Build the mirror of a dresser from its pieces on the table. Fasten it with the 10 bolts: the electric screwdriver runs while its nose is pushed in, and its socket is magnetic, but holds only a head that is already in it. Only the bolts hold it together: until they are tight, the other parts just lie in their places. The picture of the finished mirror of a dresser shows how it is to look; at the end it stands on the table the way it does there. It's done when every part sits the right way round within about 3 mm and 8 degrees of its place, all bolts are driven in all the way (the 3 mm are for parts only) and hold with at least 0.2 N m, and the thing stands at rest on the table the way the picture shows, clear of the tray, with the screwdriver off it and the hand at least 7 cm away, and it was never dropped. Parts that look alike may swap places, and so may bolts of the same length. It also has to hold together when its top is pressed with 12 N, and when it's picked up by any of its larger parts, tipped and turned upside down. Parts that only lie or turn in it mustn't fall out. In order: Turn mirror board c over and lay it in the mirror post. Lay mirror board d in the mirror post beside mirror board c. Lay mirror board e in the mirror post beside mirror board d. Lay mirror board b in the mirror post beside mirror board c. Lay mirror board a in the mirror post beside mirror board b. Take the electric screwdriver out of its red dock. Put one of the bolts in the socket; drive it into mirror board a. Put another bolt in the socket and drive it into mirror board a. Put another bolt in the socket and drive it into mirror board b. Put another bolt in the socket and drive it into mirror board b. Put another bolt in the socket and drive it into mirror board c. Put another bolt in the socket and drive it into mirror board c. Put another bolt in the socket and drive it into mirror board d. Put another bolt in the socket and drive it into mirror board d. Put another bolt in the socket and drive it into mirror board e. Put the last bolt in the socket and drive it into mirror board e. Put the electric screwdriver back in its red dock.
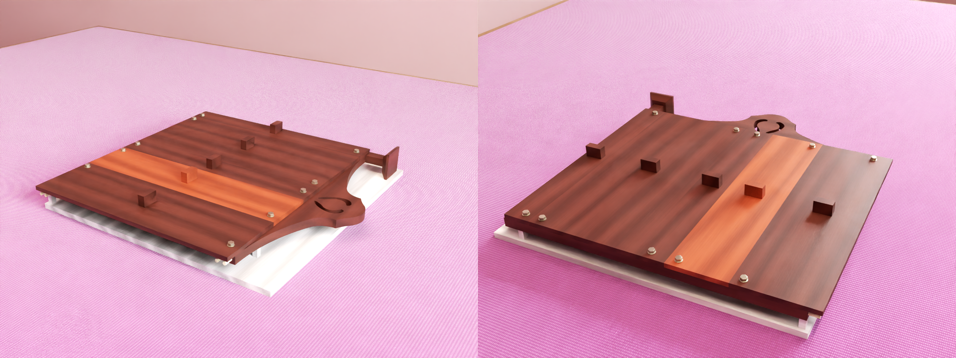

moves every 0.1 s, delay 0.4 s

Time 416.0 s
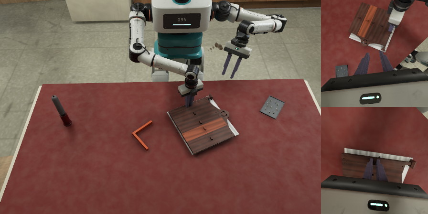C552 R533796487500600500590500544013e463719513 L583755505477591464417501556039e656719571

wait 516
R500496500
R499490500
R493483502500503500504
R483479505501507500500
R471480509503512501503
R461486512505516502500
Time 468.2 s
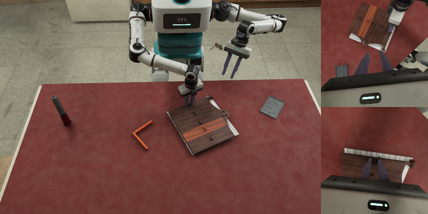C552 R533796487500600500590500544022e463719513 L583755505477591464417501556039e656719571

R456490513505518501503
R455491514505519501500e457493509
R455491515506520501503
R454491515506520501500
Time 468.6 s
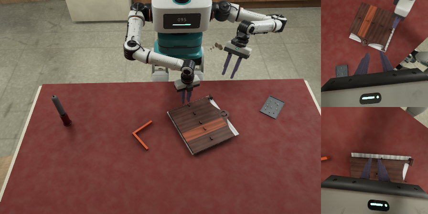C552 R526787489499600502594500535023e455715513 L583755505477591464417501556039e656719571

R453491515505519500504
R454490515505519500500
R455491514506519500500
R455491513506519499500
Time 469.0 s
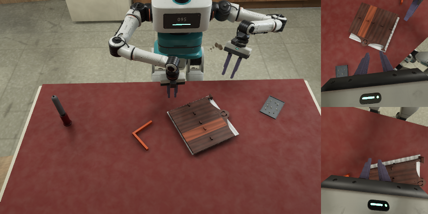C552 R506783495500600509600500506026e436712517 L583755505477590464417501556039e656719571

R455491513505519499503
R456491513505519498500
R456491513505519498500
R456491513505519498500
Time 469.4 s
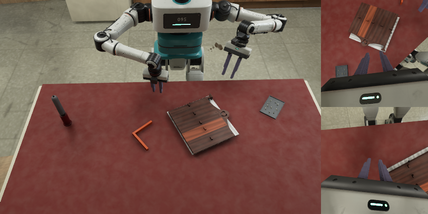C552 R486779501504599516597500476030e416711527 L583755505477590464417501556039e656719571

R456491513504519498503
R456490513504519497500
R459490512504517497500
R464492510503515498500
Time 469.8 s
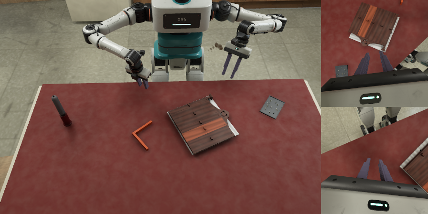C552 R466775506513597520586499449033e400711543 L583755505477590464417501556039e656719571

R472494508502512498500
R480496506502509499500
R488499503502505500505
hold
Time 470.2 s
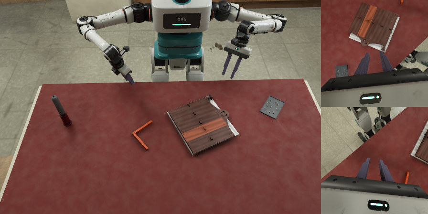C552 R446770512523595520568499426036e389711561 L583755505477590464417501556039e656719571

hold
R500500500
R500500500500500500497
hold
